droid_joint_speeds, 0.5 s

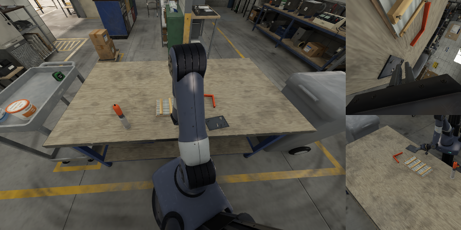R joints 12 42 124 -100 58 36, 349 -252 73, 8 -87 -48, 66 -31 68, 11. Torso joints 430. Base. Camera 9 122 688, 55 -25 -80, -42 -91 0

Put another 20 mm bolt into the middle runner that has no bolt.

[0.23, -0.11, 0.23, -0.58, -0.19, -0.70, 0.90, 0.000, 0.000, 0.000, 0.000]
